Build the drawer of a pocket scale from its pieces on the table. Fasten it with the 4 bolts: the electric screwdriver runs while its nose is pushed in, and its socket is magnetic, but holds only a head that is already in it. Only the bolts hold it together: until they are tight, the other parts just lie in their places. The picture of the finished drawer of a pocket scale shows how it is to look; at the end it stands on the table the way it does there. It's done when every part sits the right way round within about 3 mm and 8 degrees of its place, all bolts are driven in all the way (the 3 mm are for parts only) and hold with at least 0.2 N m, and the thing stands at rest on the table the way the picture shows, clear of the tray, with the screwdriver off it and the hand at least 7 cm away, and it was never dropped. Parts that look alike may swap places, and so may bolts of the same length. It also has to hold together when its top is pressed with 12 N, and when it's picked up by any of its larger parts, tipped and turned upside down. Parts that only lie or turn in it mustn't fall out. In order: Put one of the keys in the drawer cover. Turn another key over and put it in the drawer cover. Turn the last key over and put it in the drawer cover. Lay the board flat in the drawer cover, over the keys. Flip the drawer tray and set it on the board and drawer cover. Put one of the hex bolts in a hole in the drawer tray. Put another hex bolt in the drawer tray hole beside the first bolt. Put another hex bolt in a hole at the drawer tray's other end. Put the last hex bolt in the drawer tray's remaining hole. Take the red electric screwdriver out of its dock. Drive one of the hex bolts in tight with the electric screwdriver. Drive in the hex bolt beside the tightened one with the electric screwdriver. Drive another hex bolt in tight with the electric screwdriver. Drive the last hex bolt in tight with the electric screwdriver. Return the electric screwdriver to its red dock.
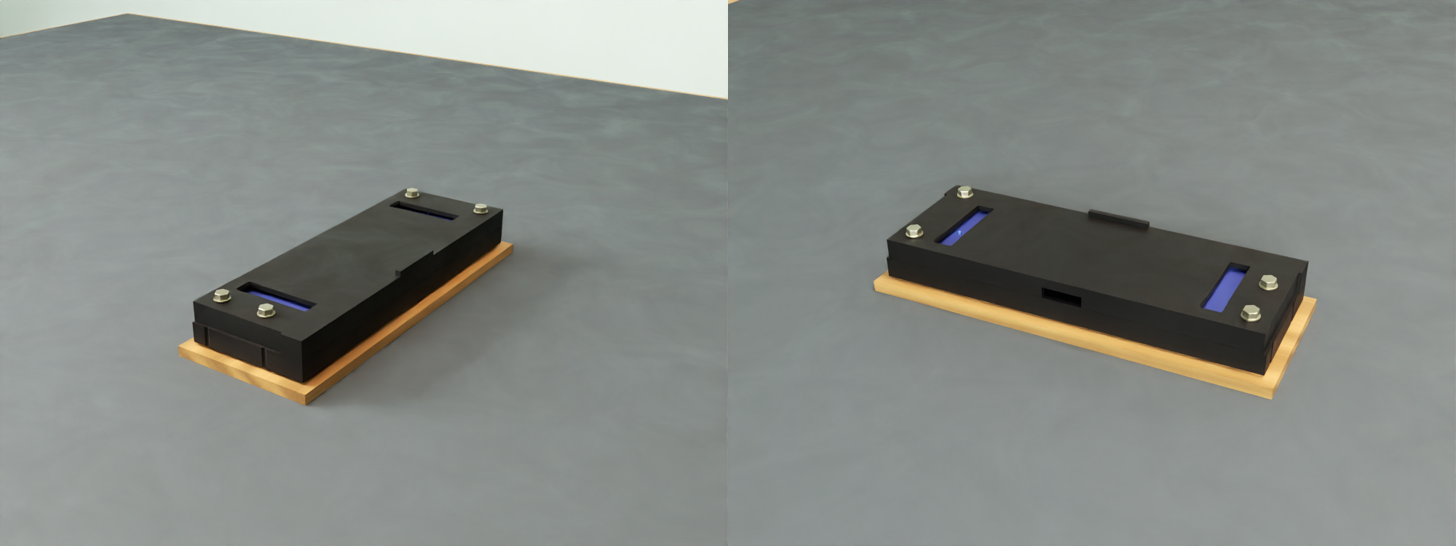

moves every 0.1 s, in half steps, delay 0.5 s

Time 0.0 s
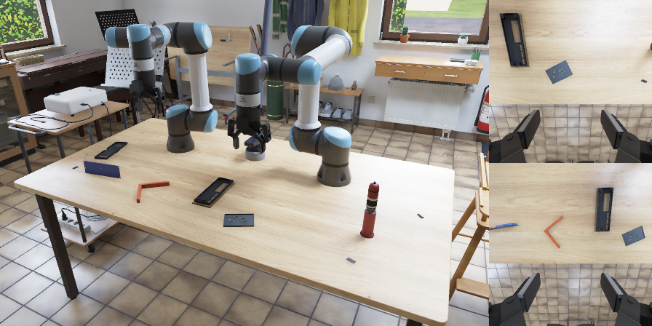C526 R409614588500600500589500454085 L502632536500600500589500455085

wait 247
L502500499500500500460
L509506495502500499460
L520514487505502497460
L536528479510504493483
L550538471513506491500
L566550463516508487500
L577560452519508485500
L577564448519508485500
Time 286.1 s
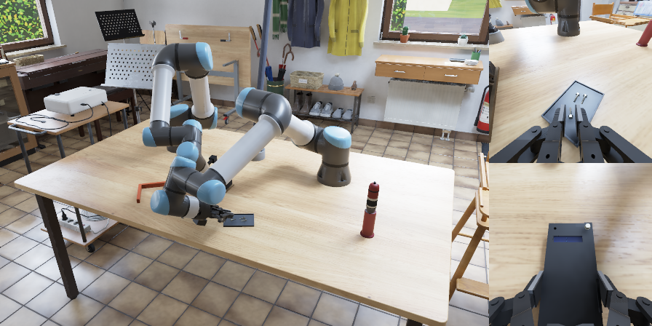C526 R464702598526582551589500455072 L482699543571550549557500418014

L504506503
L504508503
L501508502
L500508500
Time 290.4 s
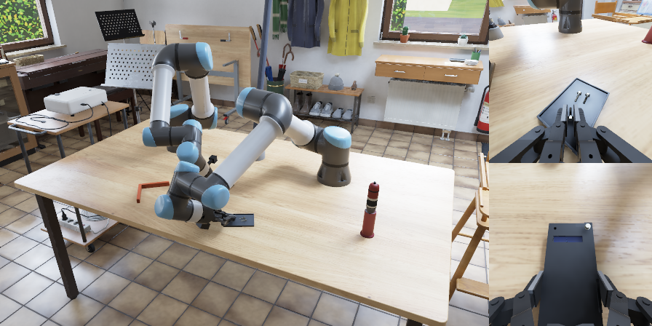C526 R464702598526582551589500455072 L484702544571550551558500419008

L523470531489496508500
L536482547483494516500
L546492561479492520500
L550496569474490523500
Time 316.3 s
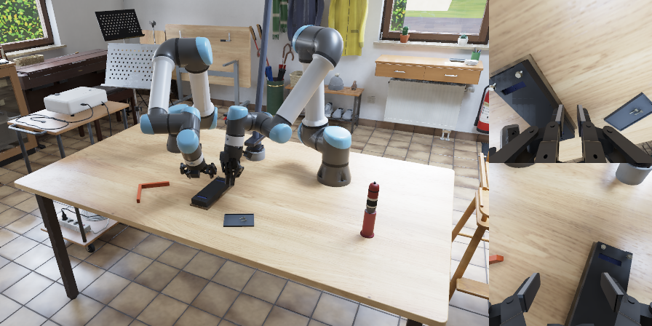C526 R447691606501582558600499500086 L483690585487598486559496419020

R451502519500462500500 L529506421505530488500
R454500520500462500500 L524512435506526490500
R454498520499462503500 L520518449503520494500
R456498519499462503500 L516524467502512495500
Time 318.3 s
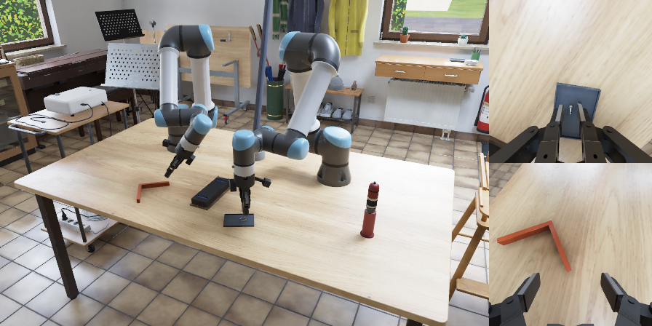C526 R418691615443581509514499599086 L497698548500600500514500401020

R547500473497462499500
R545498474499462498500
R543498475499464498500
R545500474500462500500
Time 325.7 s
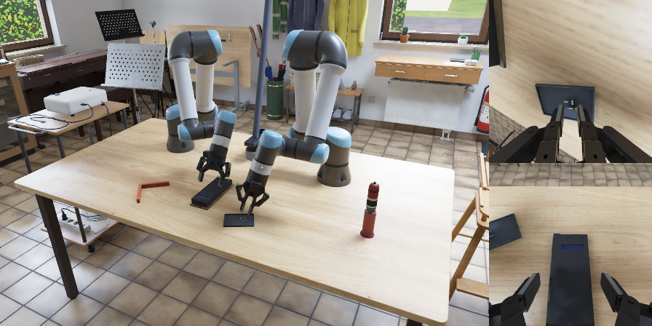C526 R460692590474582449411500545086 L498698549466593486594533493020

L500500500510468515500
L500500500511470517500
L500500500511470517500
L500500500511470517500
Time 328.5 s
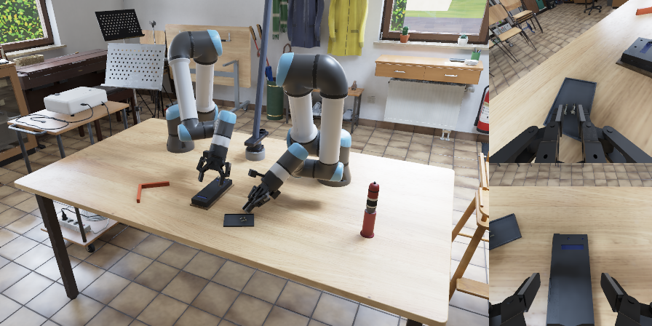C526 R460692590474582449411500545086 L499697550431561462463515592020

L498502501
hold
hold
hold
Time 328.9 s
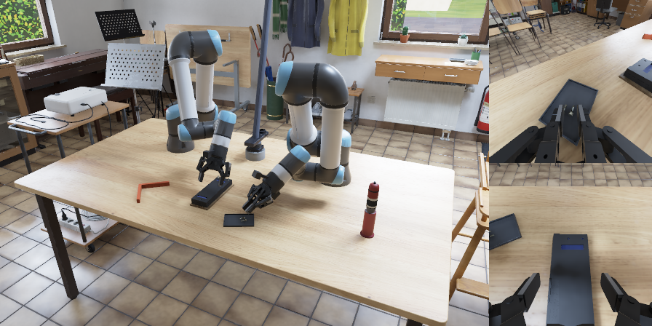C526 R460692590474582449411500545086 L499697550428557460452501588020

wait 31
L499498498501502497500
L499498498502504492500
L499500498504504486500
L499502498507504483500
L499500498508508477500
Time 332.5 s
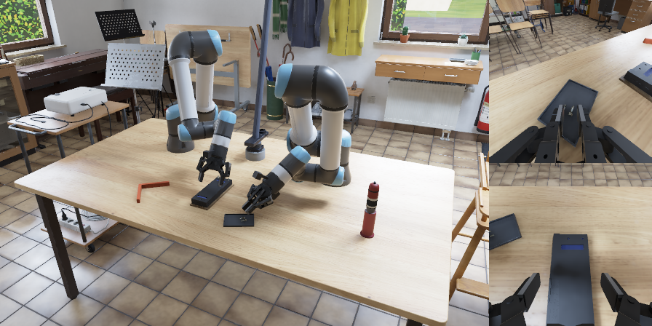C526 R460692590474582449411500545086 L499697550428556460451500587020

L499500498508510473500
L498500501509510470500
L498500501511508469500
L500498500513510468500
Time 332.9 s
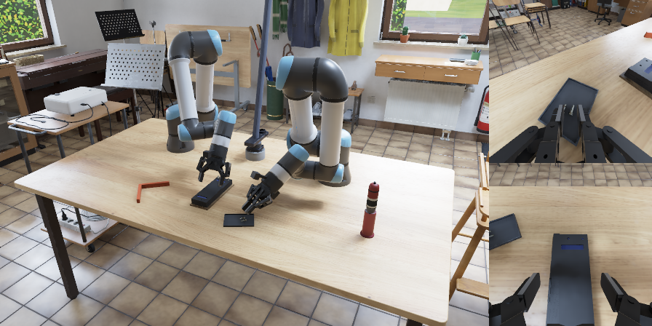C526 R460692590474582449411500545086 L499697549432563464454501589020

L500498500512510467500
L499498498511510465500
L499500498513512464500
L500500500513512466500
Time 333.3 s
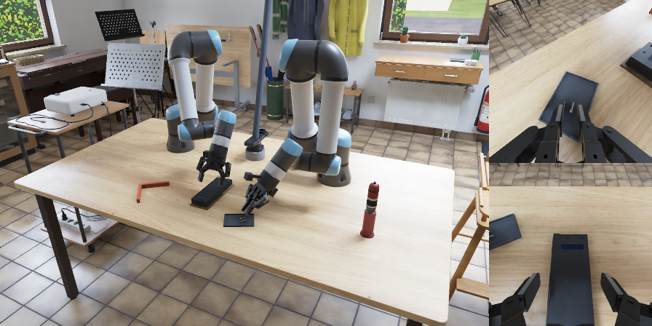C526 R460692590474582449411500545086 L498698549442576472460504592020

L499498503512510467500
L499498498511510465500
L498500496512512467500
L499500498511510469500
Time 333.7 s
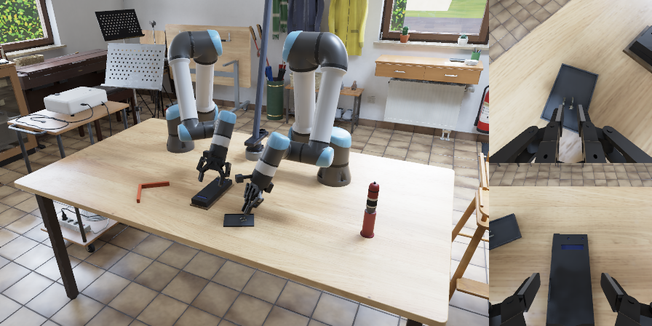C526 R460692590474582449411500545086 L498698549460590483469504595020

L500500500507508476500
L499498498505506484500
L499500498503504489500
hold
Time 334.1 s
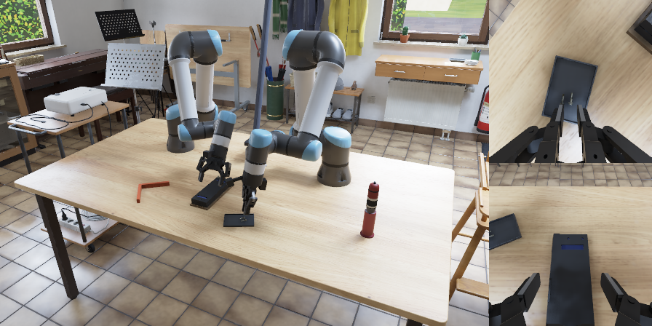C526 R460692590474582449411500545086 L497697548483598494478503598020

hold
L500500500
hold
hold
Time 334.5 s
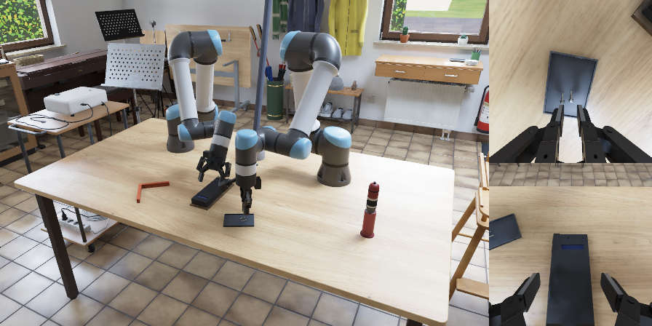C526 R460692590474582449411500545086 L497697548499600500484500599020

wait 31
L500502500502500499494
L501502497
L502504495
L501506493500502500500
L502508492
L502508492
L503508494500502500500
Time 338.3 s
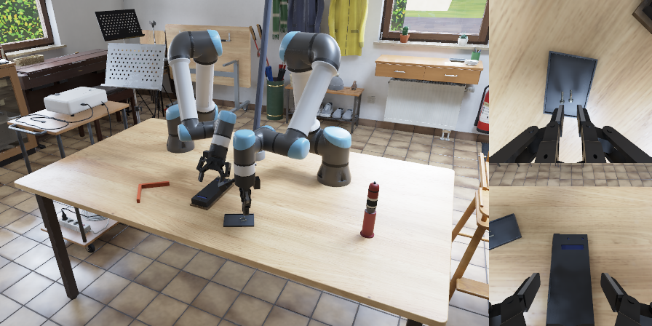C526 R460692590474582449411500545086 L497698548500600500484500599013

L503508494
L501508493498502501500
L501508493
L502508495
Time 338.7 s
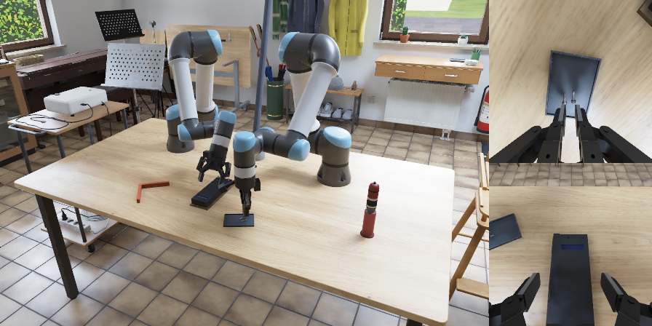C526 R460692590474582449411500545086 L498699547500600501485499599014

L504510498
L502510499
L500498500
hold
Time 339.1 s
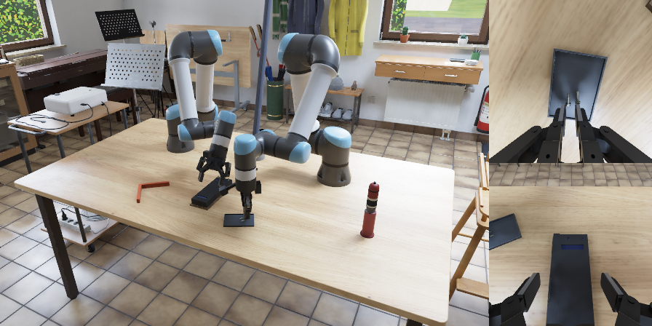C526 R460692590474582449411500545086 L498701545500600500487500599014

hold
hold
L500500500
hold
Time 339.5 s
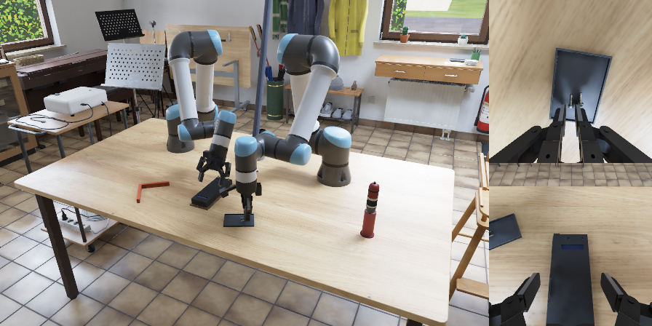C526 R460692590474582449411500545086 L498702544500600500487500599014

hold
hold
L500498500500500500493
hold
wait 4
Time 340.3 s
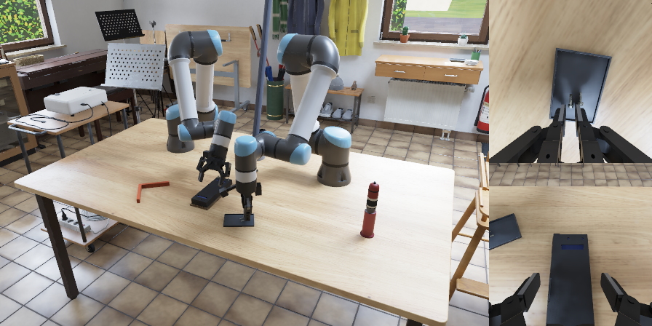C526 R460692590474582449411500545086 L498701544500600500487500599014

hold
hold
hold
hold
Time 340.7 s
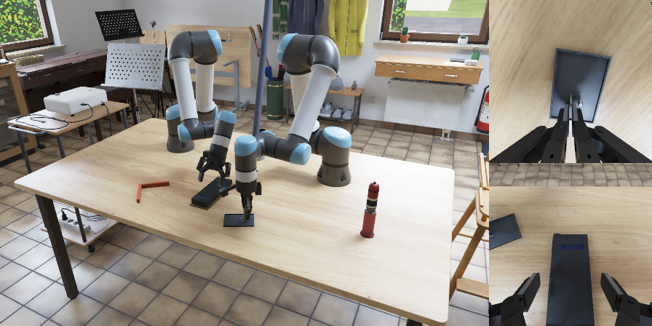C526 R460692590474582449411500545086 L498701544500600500487500599004

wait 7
L500500500500500500516
L501494502
L501490502499500503500
L500486500498500510500
L502486499499500516500
L502488499497500524500
L503492501496500531500
L503496501496502536500
L503500501495500537500
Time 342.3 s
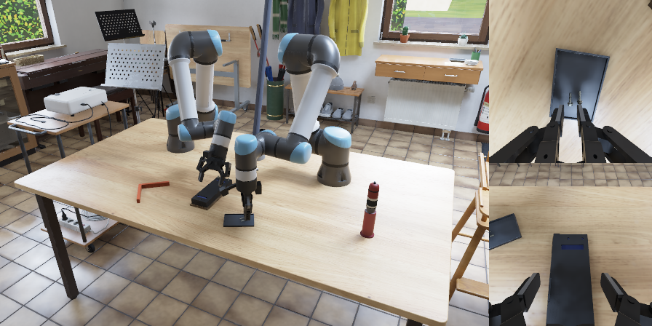C526 R460692590474582449411500545086 L499700545498600500487500599020

L502500499495500537500
L502500499496500539500
L504502500496500539500
L504502500496500539500
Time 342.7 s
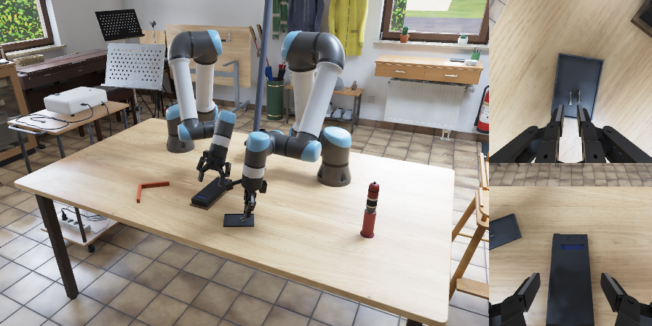C526 R460692590474582449411500545086 L499698545479598497487500599020

L502500499496500539500
L503500501496500539500
L504502500496500539500
L504502500497500538500
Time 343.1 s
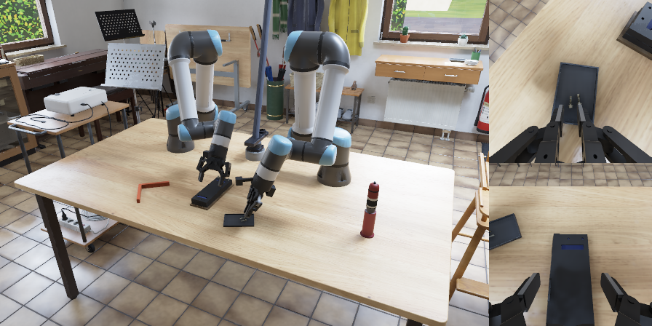C526 R460692590474582449411500545086 L499697545453588494487500599020

L503502501495502534500
L501500502495502530500
L501500502498500522500
L500500500499500514500
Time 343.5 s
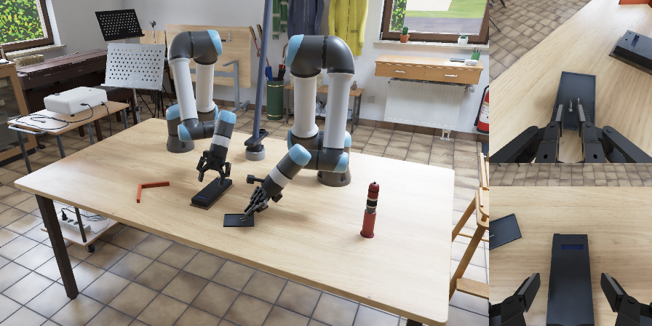C526 R460692590474582449411500545086 L500697545431572491487500599020

L500500500
L500502500502500504500
hold
hold
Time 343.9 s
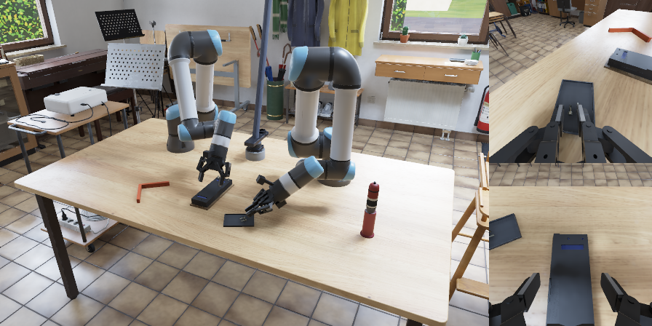C526 R460692590474582449411500545086 L501697545417554489487500599020

L500500500
hold
hold
hold
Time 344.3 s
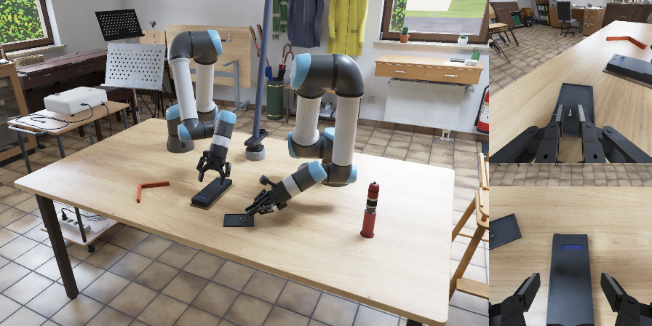C526 R460692590474582449411500545086 L501697545414550489487500599020

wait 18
L500500500500500500494
L500502500
L499504498
L495506498
L493508499500502500500
L493510499
L495510498
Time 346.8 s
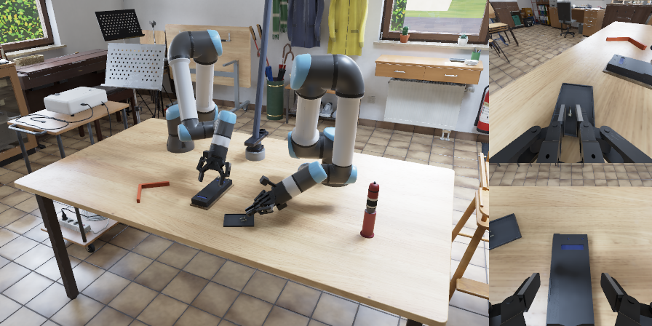C526 R460692590474582449411500545086 L501697545414550489487499599013

L496510497500502500500
L496508497
L496508497
L497508499
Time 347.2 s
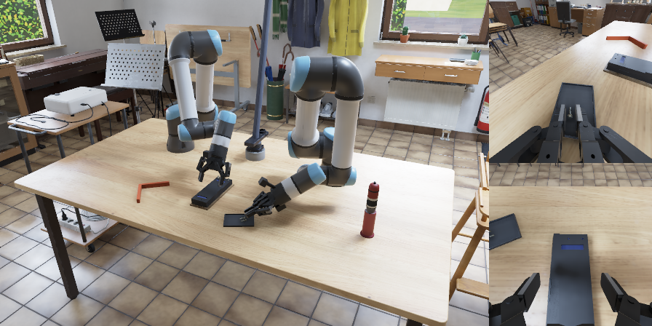C526 R460692590474582449411500545086 L500699545414550490488499599014

L496508500
L496508500
L497506499
L497506499
